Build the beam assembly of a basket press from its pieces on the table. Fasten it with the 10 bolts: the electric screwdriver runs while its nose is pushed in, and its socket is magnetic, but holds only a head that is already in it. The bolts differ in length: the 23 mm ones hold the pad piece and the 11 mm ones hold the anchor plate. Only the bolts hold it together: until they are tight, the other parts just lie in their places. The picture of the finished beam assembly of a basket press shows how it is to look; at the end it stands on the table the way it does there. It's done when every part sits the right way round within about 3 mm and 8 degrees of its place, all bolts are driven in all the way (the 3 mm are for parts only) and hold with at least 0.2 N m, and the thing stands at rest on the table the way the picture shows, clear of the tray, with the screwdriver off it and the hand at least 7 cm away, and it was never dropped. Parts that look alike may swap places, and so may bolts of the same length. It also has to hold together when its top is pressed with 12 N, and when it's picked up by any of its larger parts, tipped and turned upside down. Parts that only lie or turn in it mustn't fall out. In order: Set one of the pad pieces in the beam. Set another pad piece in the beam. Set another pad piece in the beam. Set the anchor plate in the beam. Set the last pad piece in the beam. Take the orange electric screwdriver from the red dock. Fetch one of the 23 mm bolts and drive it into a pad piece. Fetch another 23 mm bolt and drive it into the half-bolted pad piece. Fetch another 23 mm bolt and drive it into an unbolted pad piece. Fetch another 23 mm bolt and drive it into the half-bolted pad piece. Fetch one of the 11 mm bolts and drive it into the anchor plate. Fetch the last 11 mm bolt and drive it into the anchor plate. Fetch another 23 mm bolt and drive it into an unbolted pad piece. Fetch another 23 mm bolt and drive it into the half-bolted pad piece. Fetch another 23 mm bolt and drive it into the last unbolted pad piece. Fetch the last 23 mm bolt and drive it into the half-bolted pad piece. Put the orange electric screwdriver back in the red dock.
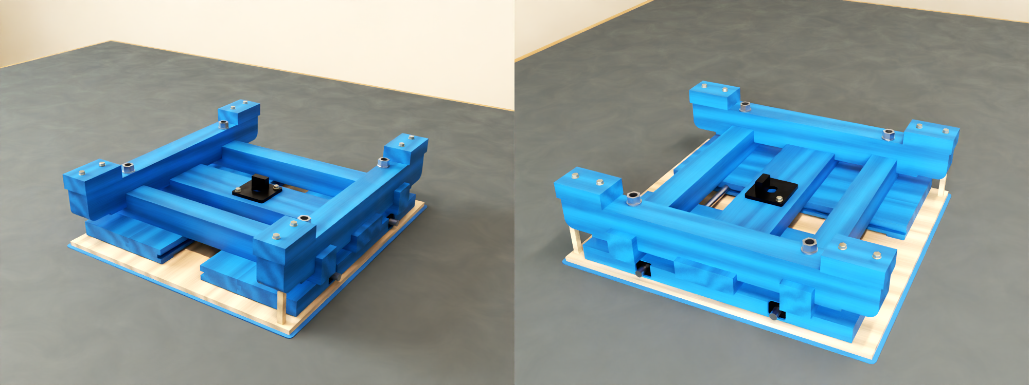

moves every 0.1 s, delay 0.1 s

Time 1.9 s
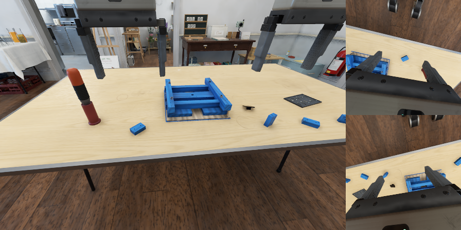C536 R561525327500600500401500489110e598481266 L480526318500600500401500489110e422504289 E494536

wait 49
B500500499
R502500499 L501500500 B501500495
R505500497500501500500 L504500501500501500500 B503500488
R508500496500502500500 L508500502500502500500 B505500482
R509500495500503500500 L509500502500503500500 B506500476
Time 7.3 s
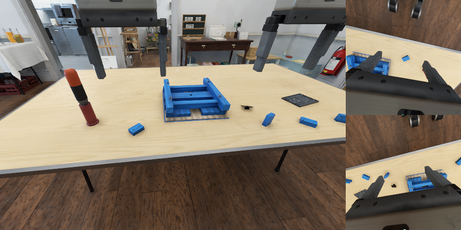C536 R562525326500600500400500490110e599481265 L481526319500600500400500490110e423503290 E494536

R509500494500503500500 L509500502500503500500 B507500469
R510500494500503500500 L510500501500503500500 B508500463
R511500494500503500500 L510500502500503500500 B510499458
R510500494500502500500 L509500502 B512499453
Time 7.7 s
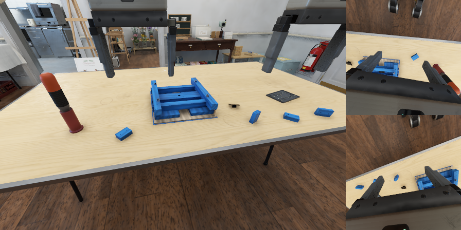C536 R567524322500600500400500497110e601482260 L486525319500600500400500497110e427502293 E494536

R509500495500502500500 L508500501500502500500 B513499447
R507500495500503500500 L508500501500503500500 B513500442
R507500494 L508500501 B514500438
R507500495500502500500 L507500501500502500500 B515499435
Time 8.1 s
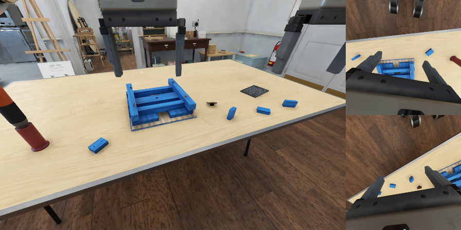C536 R573524317500600500400500501110e607482254 L492524317500600499400500501110e433501290 E494536

R507500496 L506500501500502500500 B517498431
R507500496499502500500 L506500500500502500500 B518499427
R506500495 L506500500 B518499424
R504500496500501499500 L505500501501501500500 B518499422
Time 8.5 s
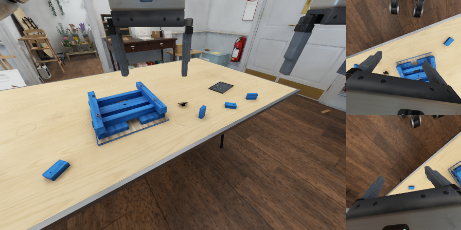C536 R575523317500600500400500503110e607483254 L493523319500600499400500503110e434500292 E494536

R504500497500501499500 L505500501501501500500 B519498420
R503500498500501500500 L503500500500501500500 B519498418
R503500498 L503500500500501500500 B519499418
R502500498500501500500 L502500500500501500500 B519499418
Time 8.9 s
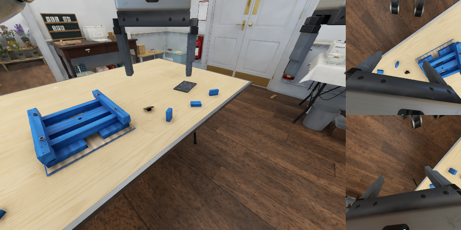C537 R577523315500600500400500507110e608484251 L496524320500600500400500506110e436500294 E494536

L500500500 B519498418
B520498418
B519499419
R499499500 L499500500 B519499421
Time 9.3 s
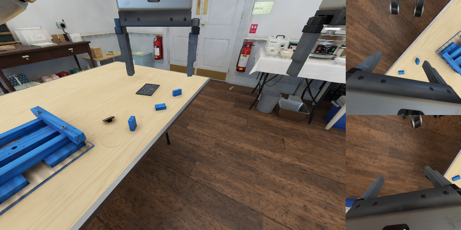C536 R577520316500600500400500508110e608481253 L496521322500600500400500508110e436497296 E494536

R498499501500499500500 L498500499 B518499423
R497500503 L497500500500499500500 B517499425
R497500502500499500500 L497500500 B517499428
R496500502 L496500499500499500500 B516499432
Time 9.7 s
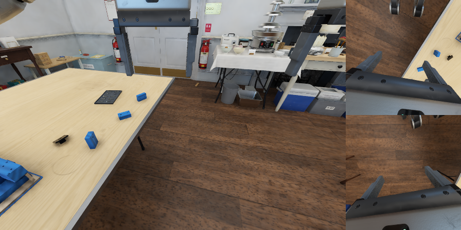C536 R579525317500600500400500507110e610485253 L498525322500600499400500507110e438502296 E494536

R495500504500499500500 L495500500500498500500 B515499436
R495500504500498500500 L494500499 B514499440
R494500505500498500500 L494500499500498500500 B513499445
R493500505500498500500 L494500499500498500500 B512499450
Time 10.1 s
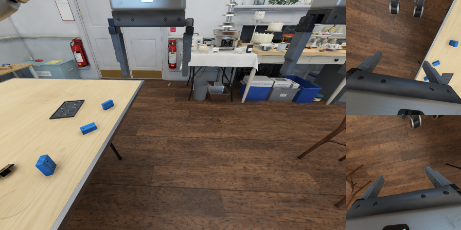C536 R578519317500600500400500504110e610479255 L497520320500600500400500504110e437497294 E494536

R493500505500498500500 L493500499500498500500 B511500455
R492500505500498500500 L492500499500498500500 B509500461
R491500505500497500500 L491500499500498500500 B508500466
R491499505500497500500 L491500498500497500500 B507500472
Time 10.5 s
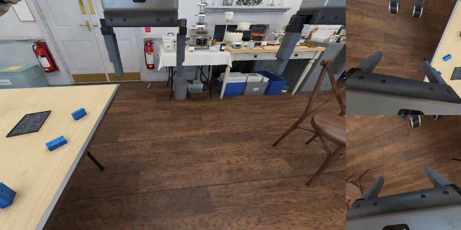C536 R570521315500600500400500499110e604480253 L489522313500600499400500499110e430499285 E494536

R491500506500498500500 L492500499500497500500 B505500479
R490500507500498500500 L491500499500497500500 B503500485
R491500506500497500500 L490499498500497500500 B502500491
R490500506500497499500 L490500498500498500500
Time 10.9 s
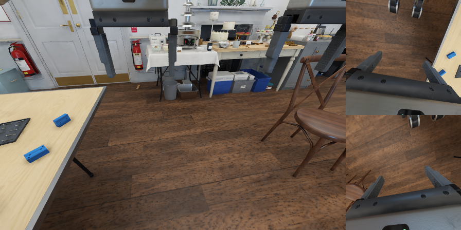C536 R566523320500600500400500495110e601480258 L485524316500600500400500495110e426501288 E494536

R489500506500497500500 L490500498500498500500 B501500504
R489500506500497500500 L490500497500497500500 B502500511
R489500506501497500500 L490500498500497499500 B504500517
R489500506501497500500 L490500498500497499500 B506500523
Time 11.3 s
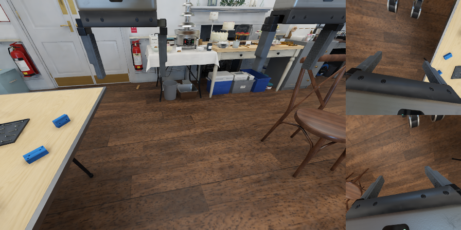C536 R560523323500600499401500489110e597478263 L480524315500600500401500489110e422502286 E494536

R490500505500497500500 L491500498500497500500e491497495 B507500529
R490500505500497500500 L491500498500497501500 B508500535
R490500505500498500500 L491500497500497500500 B509500541
R490500505500498500500 L491500498500498500500 B511500546
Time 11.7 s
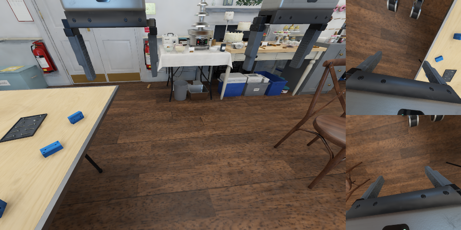C536 R554524329500600500401500483110e593479270 L474525316500600500401500483110e417502285 E494536

R490500505500497500500 L491500498500498500500 B512501551
R490500505 L492500498500497500500 B513501556
R490500504500498500500 L492500497 B514501561
R492500503500498500500e497503507 L493500497500498500500 B515501565
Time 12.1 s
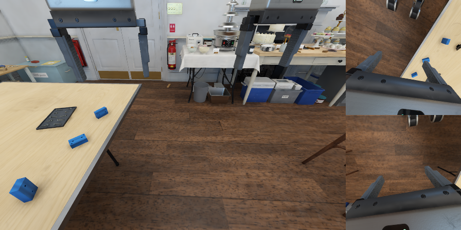C536 R550522329501600500402500479110e591476270 L471523311500600500402500478110e414501281 E494536

R493500503500498500500 L494500498500498500500 B516501569
R493500503500498500500e500505507 L494500498500498500500e495497496 B516501572
R493500503500498500500 L494500498500498500500 B517501575
R495500502e500504506 L495500498 B518501578
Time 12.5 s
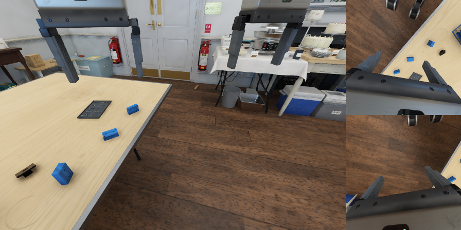C536 R546525334501600500403500475110e589481277 L468526313500600500403500475110e411504281 E494536

R495500502500499500500 L496500499499499500500 B518501580
R496500502e501504504 L497500499 B519502581
R497500501501499500500 L497500499500499500500 B519502582
R498500501 L498500499 B519501582
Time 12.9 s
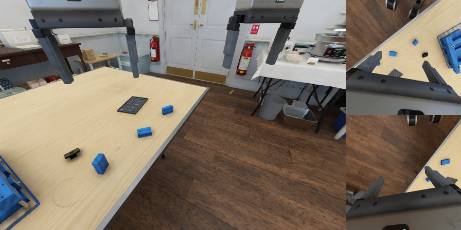C536 R543522331501600500403500474110e587479275 L465523310500600499403500474110e409501278 E494536

B519501582
R499500500 B519502582
L499500501 B518502582
R500500499 B518501580
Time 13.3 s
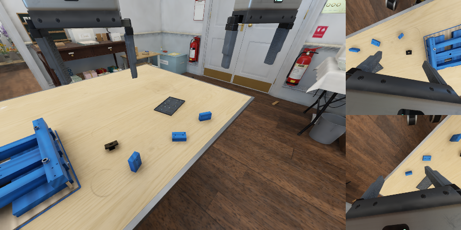C535 R543521335501600500404501473110e587478280 L465521313500600500404500473110e408500281 E494536

R503500498 L502500500 B518501578
R504500499 L504500501 B517501575
R503500499500501500500 L503500501500501500500 B517501572
R504499498e500496495 L503500501500502500500 B516501569
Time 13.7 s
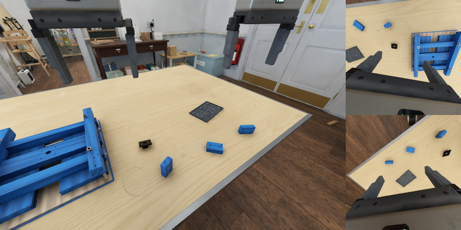C536 R545524334501600500404501473110e590481279 L467525313500600500404500473110e410503280 E494536

R505500498500501500500 L504500502 B515501566
R505500497500502500500e501496493 L505500501500501500500 B514501562
R507500497 L506500501500502500500 B513501557
R508500497500502500500e502496492 L506500502500502500500 B512501552
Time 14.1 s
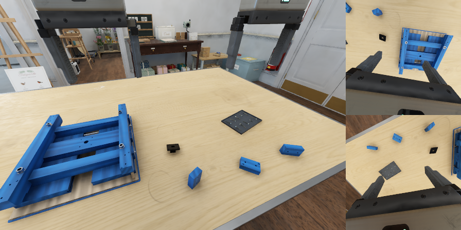C536 R547522331501600500403501476110e590478274 L468523311501600500403500476110e411501280 E494536

R509500496500502500500 L507500502500502500500 B511500547
R508500496500502500500 L507500502500502500500 B509500541
R510500496500503500500 L508500503500502501500 B508500536
R510499495500503500500e505499492 L508499502500503500500 B507500530
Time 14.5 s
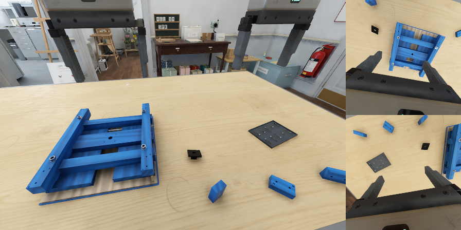C538 R549523329501600500402500481110e589478270 L470524313501600499402500481110e412502283 E494536

R509500495500502500500 L508499502500503500500 B506500524
R509500495500502500500 L509500502500503500500 B504500517
R510500495500503500500 L509500503501502500500 B502500511
R511500495500503500500 L510500502501502500500 B501500505
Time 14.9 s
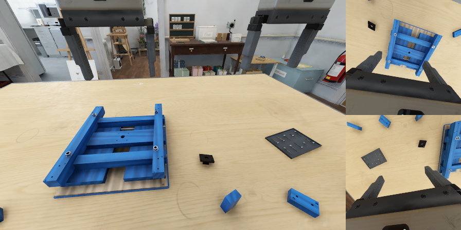C536 R552526327501600500401501484110e591481267 L472527314500600499401500485110e414504284 E494536

R510500494500503500500 L509500502500503500500
R508500496 L507500502
R505500498500501500500 L505500501500501500500
R502500499
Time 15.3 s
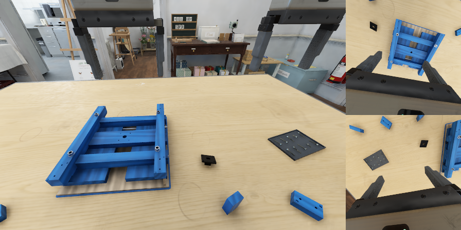C536 R557526324500600500401500489110e594482264 L476527315500600500401500489110e418504286 E494536

R501500499 L501500500
hold
hold
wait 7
R500499500 L500499500
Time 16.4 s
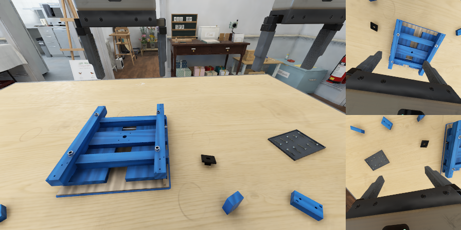C536 R558526324500600500401500489110e595482263 L477527315500600500401500489110e418504286 E494536

R500495500 L500495500
R500488500e500488500 L500488500e500488500
R500481500e501479500 L500481500e499480500
R500476500e502473500 L500476500e498475501
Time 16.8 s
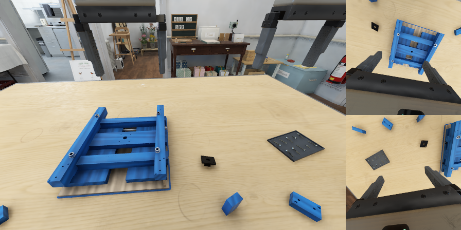C536 R558523324500600500401500489110e594482263 L477524315500600500401500489110e419503286 E494536

R500474500e502471500 L500474500e499472501
R500470500e502467501 L500470500e499469501
R500468500e503464501 L500468500e498467503
R500469500e505463502 L500470500e497467504
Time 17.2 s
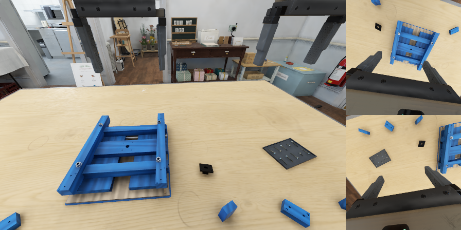C536 R561517328500600500401500489110e597477267 L481518320500600500401500489110e423497289 E494536

R500472500e508463503 L500472500e496469506
R500476500e509465504 L500476500e495472507
R500482500e510469504 L500482500e494477508
R500489500e510476504 L500488500e494484508
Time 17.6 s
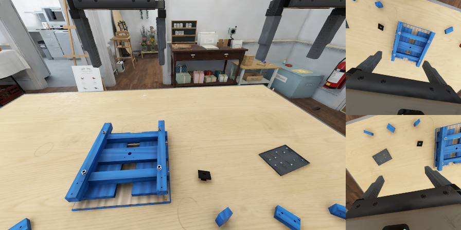C536 R560517325500600500401500489110e595477263 L479518315500600500401500488110e422497284 E494536

Re509485504 Le495491507
hold
hold
R500499500
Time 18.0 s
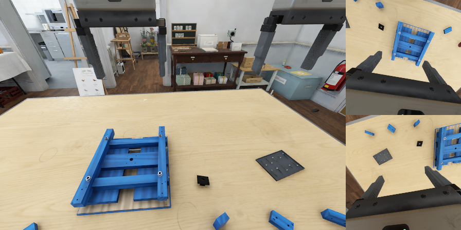C536 R560522328501600500401501489110e597477267 L479522319500600500401500489110e421499290 E494536

hold
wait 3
R500500500
hold
E505513
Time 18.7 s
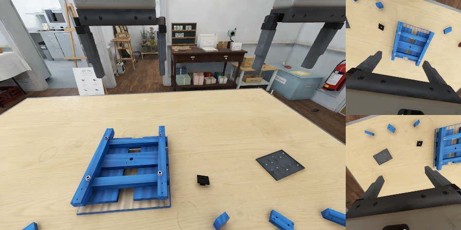C536 R560521328501600500401500489110e597477267 L479522319500600500401500489110e421499290 E494536

E514536
E522557
E523561
E517545
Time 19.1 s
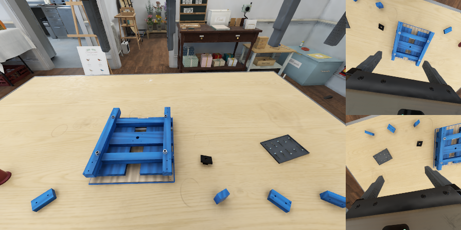C543 R562519326500600500400500495110e595475263 L481519322500600500400500495110e421496297 E497545

hold
hold
hold
hold
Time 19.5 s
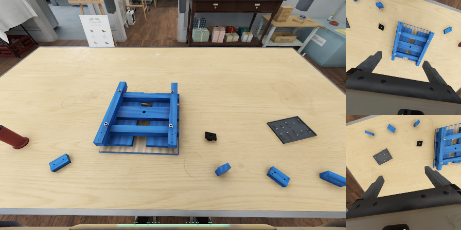C552 R570517322500600500400500499110e601473258 L489518321500600500400500499110e428494298 E500552

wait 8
R502499500500501500500
R504498499501503500500
R506498498501505500500
R509497497502507501500
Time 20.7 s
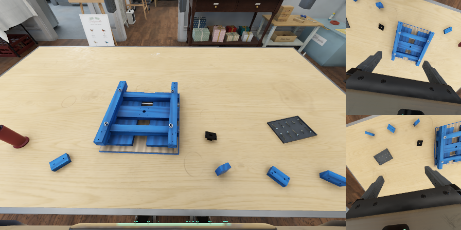C552 R572516322500600501400500502110e602473258 L489517321500600500400500499110e428494298 E500552

R512495497502509501500
R514494495502511501500e505498488
R516494494503513501500
R518494493504515502500
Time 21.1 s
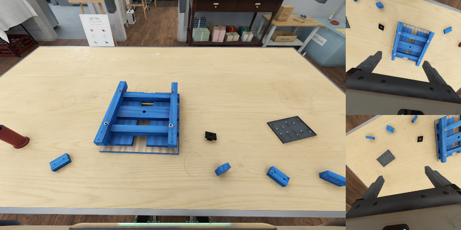C552 R577514320499600504402498517110e604473253 L489518322500600500400500499110e428494298 E500552

R521495492503517502500
R522495491503518503500e508503480
R522495490504519504500
R523496488504521505500
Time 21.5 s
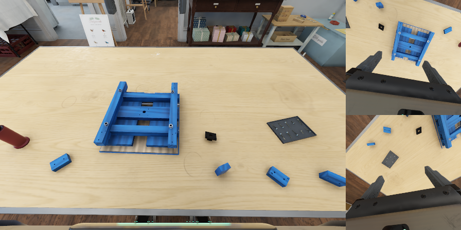C552 R586512317496599510410492543110e608475245 L489518322500600500400500499110e428495298 E500552

R524498487503522506500
R524500487503522507500e510511477
R523501487503523508500
R521503486502524509500
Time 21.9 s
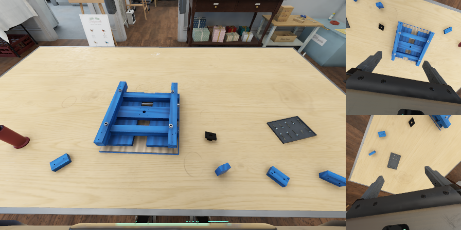C552 R597512311491598518431481570110e614480235 L489518322500600500400500499110e428495298 E500552

R520506487501524511500
R517508488501524512500
R515510489500523513500
R512512491499523513500
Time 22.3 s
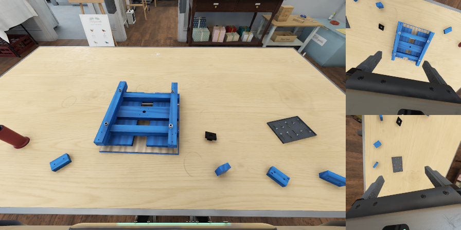C552 R605514305482595525465470589110e619489226 L489518322500600500400500499110e428495298 E500552

R508514494499522514500e512527489
R504515496498521515500e513531493
R501516498496520515500e511530496
R497516501495519515500e509528500
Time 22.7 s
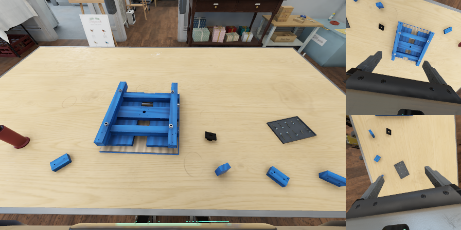C552 R608521303470590531504469595110e625501221 L489518322500600500400500499110e428495298 E500552

R492515504495517515500e509528503
R488513506494516515500e508527507
R485511508493515515500e507525511
R482510509492514513500e506524514
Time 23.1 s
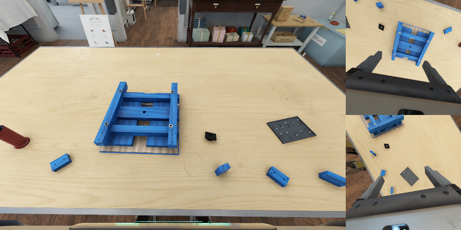C552 R604528305458584533535482592110e629513222 L489518322500600500400500499110e428495298 E500552

R480509510491513512500e504520516
R478508509490512511500e503517518
R479507508489512509500
R480507507488513506500
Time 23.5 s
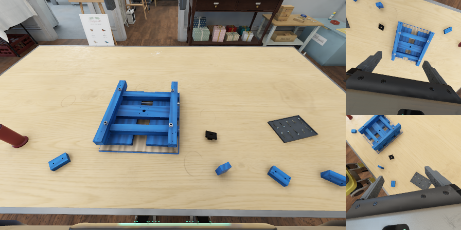C552 R596530307450581531555503583110e630521227 L490517321500600500400500500110e429494298 E500552

R482509504486514504500 L500500500
R485511502485514503500
R489512501484515501500e500503514
R491512499484517499500e500499512
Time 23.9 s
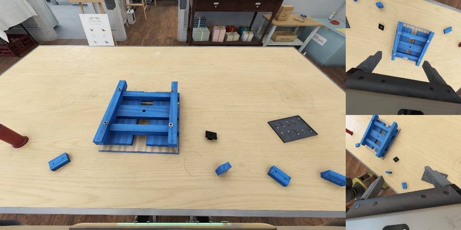C552 R589534309451584523571523567110e631524235 L490517321500600500400500500110e429494298 E500552

R493512498484517498500e499497510
R495512497485517497500e499496510
R497511497486518495500e499495508 Le501503500
R498509497487518494500
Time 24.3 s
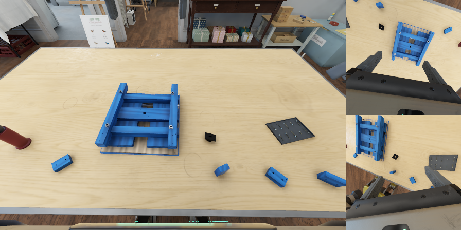C553 R586544307459590514585533541110e632527239 L490521319500600500400500499110e429496296 E500552

R500506496486522492500e498491509
R501507495485524491500 Le501500498
R502508496489522491500e498489505
R504506497492518493500 Le501501499
